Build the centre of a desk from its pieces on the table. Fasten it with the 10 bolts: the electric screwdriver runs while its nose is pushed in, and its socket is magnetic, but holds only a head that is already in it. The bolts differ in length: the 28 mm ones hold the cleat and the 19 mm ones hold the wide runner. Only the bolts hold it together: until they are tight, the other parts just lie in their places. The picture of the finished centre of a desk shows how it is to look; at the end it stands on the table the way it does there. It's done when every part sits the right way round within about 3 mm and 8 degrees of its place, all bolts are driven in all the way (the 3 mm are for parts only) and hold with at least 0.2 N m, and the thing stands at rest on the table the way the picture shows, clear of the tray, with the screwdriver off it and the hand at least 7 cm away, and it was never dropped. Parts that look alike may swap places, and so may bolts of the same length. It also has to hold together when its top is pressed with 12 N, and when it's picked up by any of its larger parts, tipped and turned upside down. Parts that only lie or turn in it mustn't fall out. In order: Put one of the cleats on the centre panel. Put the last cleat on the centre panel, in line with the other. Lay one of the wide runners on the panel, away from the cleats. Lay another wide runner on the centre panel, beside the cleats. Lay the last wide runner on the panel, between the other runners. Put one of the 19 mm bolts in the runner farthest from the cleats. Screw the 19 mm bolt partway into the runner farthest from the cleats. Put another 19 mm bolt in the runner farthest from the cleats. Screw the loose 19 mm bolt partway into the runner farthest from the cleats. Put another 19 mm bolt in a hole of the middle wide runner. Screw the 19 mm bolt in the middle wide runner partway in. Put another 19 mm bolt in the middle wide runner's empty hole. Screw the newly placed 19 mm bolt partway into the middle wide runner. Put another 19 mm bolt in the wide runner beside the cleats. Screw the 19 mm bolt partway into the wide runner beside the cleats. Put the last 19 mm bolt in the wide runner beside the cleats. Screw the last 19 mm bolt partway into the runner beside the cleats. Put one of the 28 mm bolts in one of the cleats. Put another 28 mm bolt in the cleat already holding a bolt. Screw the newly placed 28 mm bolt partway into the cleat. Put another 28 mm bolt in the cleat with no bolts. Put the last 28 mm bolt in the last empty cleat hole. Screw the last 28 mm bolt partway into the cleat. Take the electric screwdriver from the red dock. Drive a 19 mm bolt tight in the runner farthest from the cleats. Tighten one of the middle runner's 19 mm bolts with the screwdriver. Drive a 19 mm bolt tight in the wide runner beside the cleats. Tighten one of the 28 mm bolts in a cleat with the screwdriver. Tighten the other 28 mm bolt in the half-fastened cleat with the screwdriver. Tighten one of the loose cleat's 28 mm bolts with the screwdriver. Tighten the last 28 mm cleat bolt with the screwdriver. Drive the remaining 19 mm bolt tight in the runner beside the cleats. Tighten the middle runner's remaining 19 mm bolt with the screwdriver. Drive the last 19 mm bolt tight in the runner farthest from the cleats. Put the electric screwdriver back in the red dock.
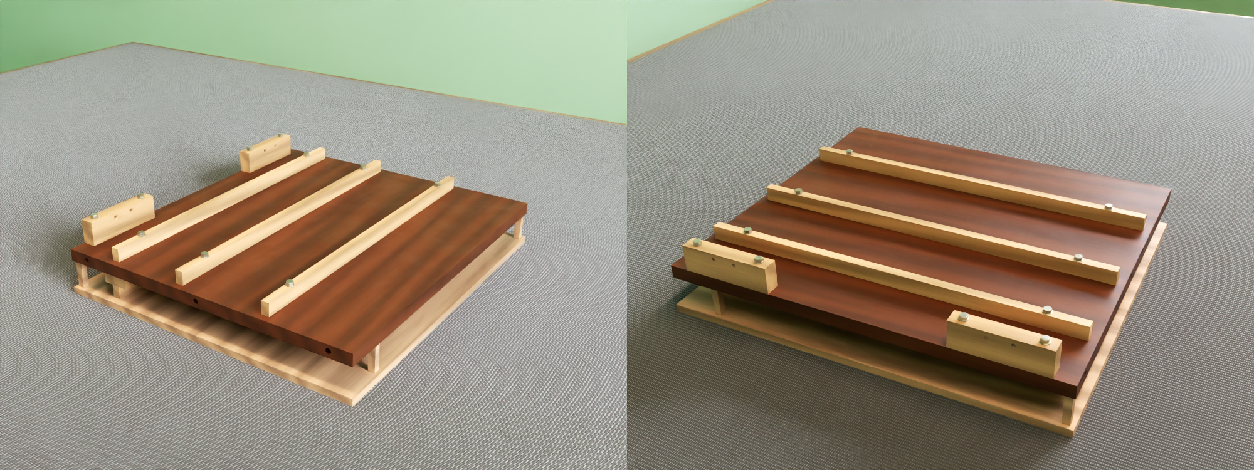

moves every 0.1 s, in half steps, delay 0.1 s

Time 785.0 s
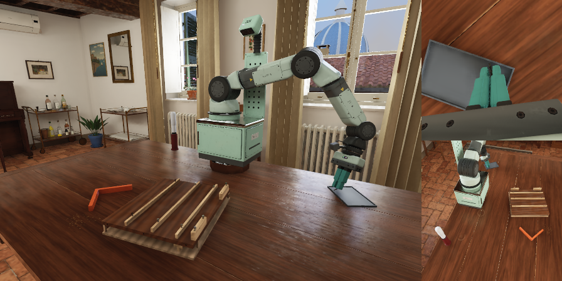C514 R616598452464592482455500590006e585482472

R500502500
hold
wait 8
R500502500
R500504500
hold
